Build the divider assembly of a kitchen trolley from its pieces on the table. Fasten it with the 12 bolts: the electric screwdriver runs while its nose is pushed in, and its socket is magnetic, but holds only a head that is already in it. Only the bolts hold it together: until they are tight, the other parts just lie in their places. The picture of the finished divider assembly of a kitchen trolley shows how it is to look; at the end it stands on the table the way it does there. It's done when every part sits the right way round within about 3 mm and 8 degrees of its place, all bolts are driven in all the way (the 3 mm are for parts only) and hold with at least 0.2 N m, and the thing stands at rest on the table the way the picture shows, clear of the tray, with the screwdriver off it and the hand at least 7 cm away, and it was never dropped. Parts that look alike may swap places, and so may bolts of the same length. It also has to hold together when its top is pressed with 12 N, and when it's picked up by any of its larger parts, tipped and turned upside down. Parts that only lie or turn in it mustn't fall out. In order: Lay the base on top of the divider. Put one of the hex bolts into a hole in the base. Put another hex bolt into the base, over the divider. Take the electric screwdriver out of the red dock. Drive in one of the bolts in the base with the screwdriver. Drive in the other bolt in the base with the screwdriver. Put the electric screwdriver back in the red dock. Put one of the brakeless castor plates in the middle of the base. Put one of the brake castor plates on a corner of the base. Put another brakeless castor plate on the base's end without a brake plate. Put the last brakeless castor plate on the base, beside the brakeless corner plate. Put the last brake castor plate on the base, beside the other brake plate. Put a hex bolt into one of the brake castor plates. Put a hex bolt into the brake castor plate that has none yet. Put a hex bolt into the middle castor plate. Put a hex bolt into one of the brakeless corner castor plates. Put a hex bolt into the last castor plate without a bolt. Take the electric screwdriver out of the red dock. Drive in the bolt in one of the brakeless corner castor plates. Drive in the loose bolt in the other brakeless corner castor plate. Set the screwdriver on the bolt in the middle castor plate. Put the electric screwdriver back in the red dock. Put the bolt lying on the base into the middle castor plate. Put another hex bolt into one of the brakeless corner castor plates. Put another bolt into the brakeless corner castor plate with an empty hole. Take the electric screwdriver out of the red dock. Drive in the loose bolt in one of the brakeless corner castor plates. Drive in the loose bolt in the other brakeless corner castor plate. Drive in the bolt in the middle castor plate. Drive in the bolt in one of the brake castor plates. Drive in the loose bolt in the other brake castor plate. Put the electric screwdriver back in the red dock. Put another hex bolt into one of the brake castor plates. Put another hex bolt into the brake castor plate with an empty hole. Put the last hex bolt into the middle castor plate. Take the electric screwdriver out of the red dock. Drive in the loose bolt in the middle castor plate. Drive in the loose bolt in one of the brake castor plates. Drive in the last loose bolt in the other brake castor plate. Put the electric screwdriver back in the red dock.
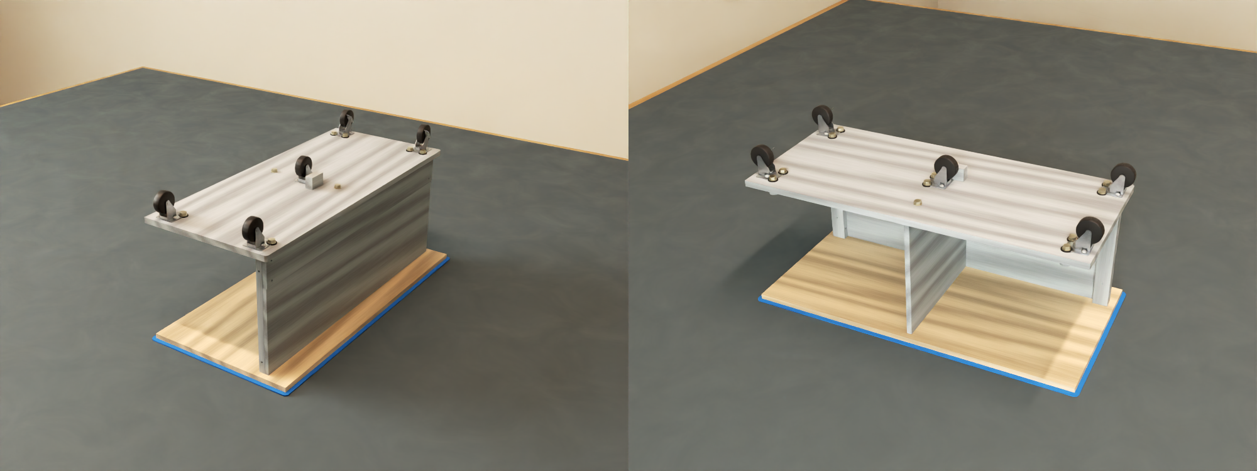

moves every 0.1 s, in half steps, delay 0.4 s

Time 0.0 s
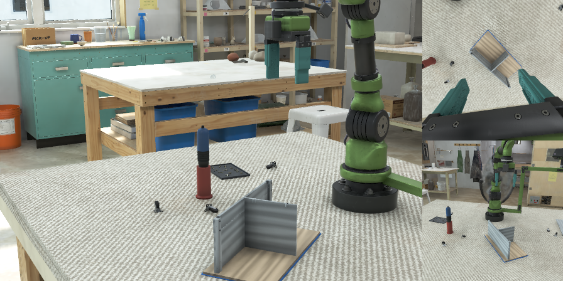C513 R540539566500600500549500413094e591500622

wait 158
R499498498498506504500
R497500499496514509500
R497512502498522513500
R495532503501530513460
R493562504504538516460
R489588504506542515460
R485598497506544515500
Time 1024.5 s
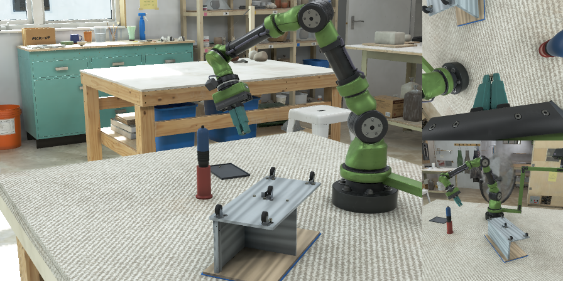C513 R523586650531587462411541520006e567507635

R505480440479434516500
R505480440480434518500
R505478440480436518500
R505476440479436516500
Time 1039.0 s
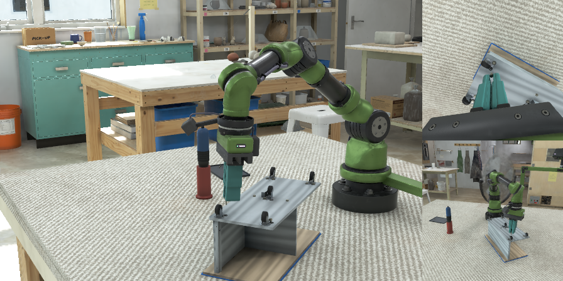C513 R510592530495600500478499597006e550529599

hold
hold
hold
hold
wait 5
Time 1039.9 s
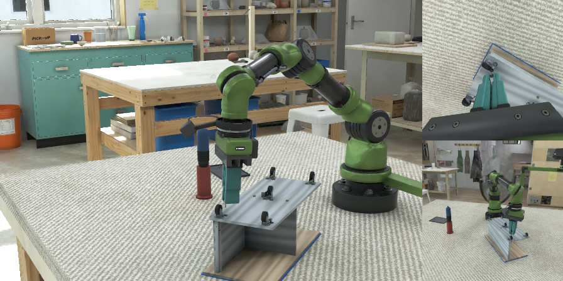C513 R510593530495600499477499597006e549530598

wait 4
R500502500
R500508500
R500514500
R500514500
R500512500
R500508500
R500506500
hold
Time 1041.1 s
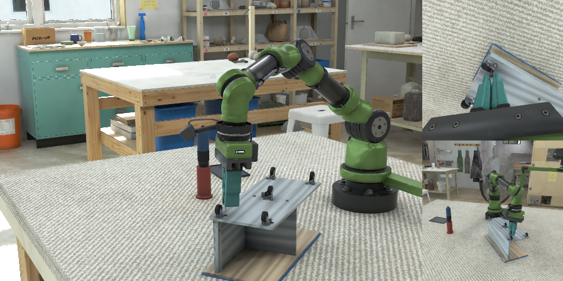C513 R509595530495600499477499597006e549531598

R500502500
R500502500
R500504500
hold
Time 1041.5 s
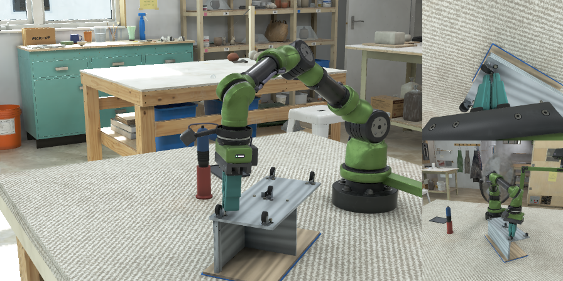C513 R509597530495600499477499597006e548531598

R500502500
R502502499
R502502499
R500502500
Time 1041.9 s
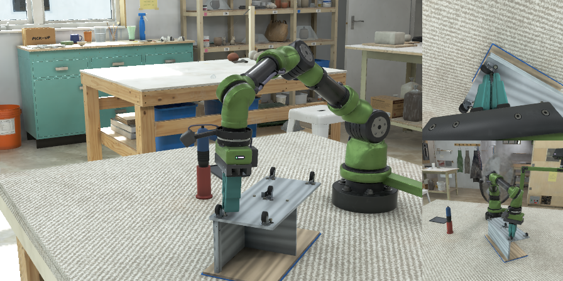C513 R509597530495600500477499597006e548531598

hold
hold
hold
hold
R502500499
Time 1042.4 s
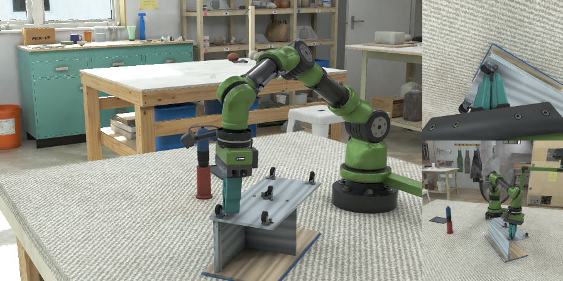C513 R510598530495600499477499597006e548531598

hold
R503502501
R501504502
hold
R502504499
R502504499
R500504500
hold
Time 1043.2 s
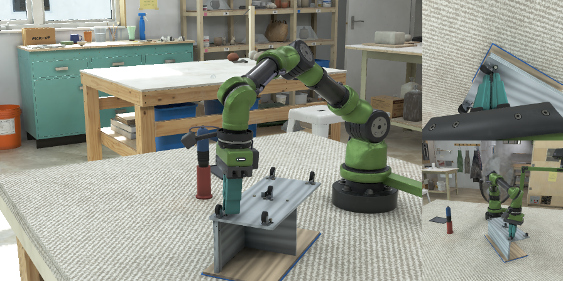C513 R510598530495600499477499597006e548531599

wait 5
R498502501
R497502502
R496502500
R498502497
R501502497500500500500
hold
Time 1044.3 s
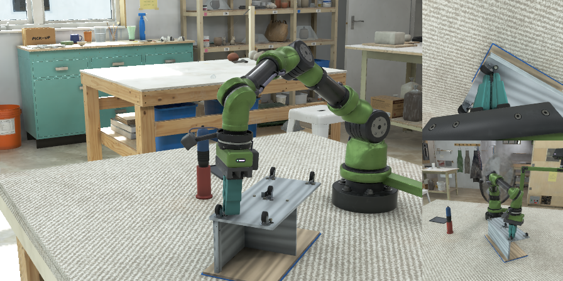C513 R510599530495600499477499597006e548531598

R503502498
R503502501
hold
R501502502
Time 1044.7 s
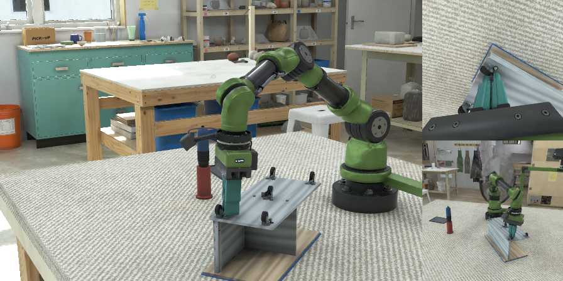C513 R509599530495600500477499597006e548532598

R499502503
R498502501
R497502499
R499504498
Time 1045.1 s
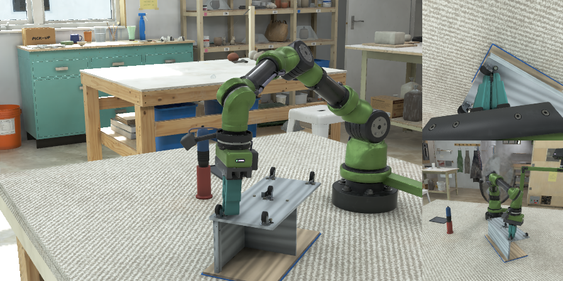C513 R509599530495600499477500597006e548531599

hold
hold
R500504500
hold
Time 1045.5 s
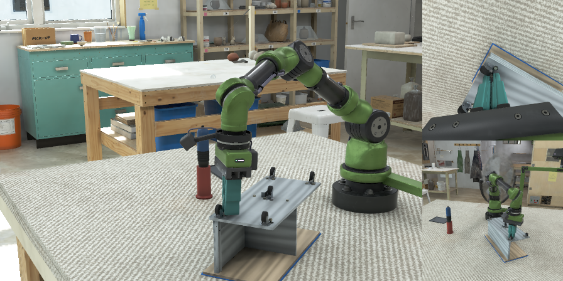C513 R509599530495600499477500597006e548532598

hold
hold
hold
hold
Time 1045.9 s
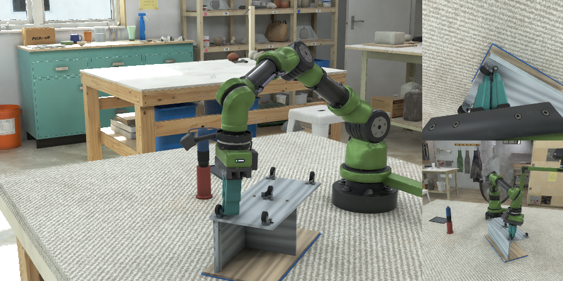C513 R509599530495600499477499597006e548532598

hold
hold
hold
R500502500
R499502498500500500514
R499502498500500500506
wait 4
R500496500
R500492500
R500488500
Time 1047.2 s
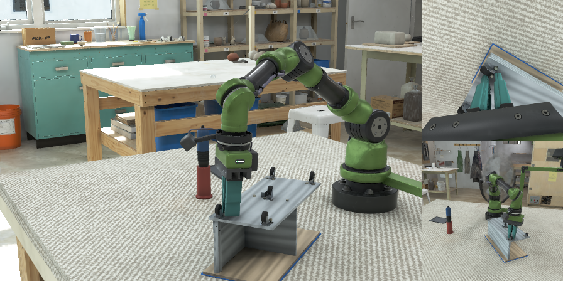C513 R509599529495600500477499597012e548532598

R500484500
R500478500
R500472500
R500476500
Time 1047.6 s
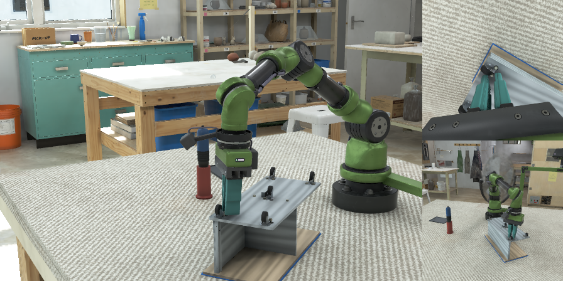C513 R509598529495600499477499597012e548532598

R500488500
hold
hold
hold
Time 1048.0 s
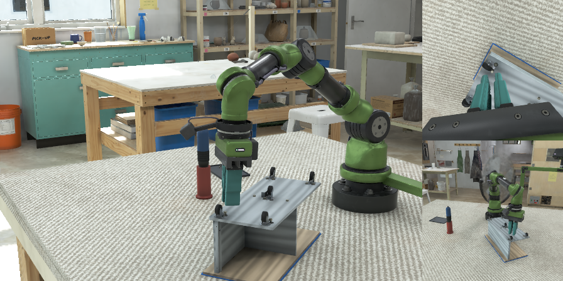C513 R510593529495600499477500597012e549530598

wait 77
R500496504500504500500
R502484515498514501500
R504472528497526502500
R503458542493540504500
R499450554491554505500
